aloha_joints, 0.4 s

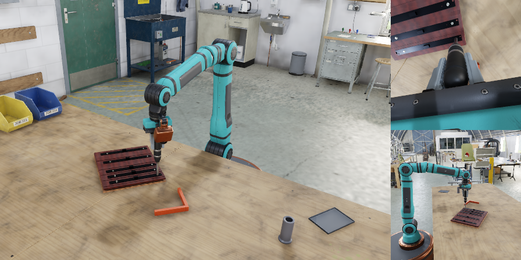R joints -1 0 103 0 76 -54, 652 6 170, 0 0 -100, -81 58 0, 32. Base. Camera 1671 808 858, -77 -47 -43, -54 84 5
[-0.013, -0.007, 1.805, 0.004, 1.320, -0.936, 0.29, 0.000, 0.000, 0.000]

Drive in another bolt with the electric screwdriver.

[-0.012, -0.005, 1.812, 0.005, 1.311, -0.936, 0.00, 0.000, 0.000, 0.000]
